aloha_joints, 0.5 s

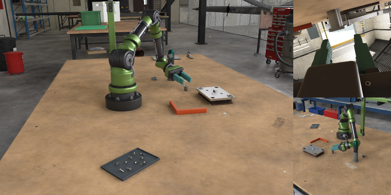R joints -50 52 6 102 -96 108 -52, 343 160 818, 44 -85 -29, 90 44 8, 40. Camera -70 -1216 1199, 14 94 -32, 99 -15 -2
[-0.873, 0.908, 0.096, 1.772, -1.682, 1.892, -0.910, 0.43]

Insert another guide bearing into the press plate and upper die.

[-0.680, 0.725, 0.255, 1.862, -1.523, 1.643, -0.522, 0.33]
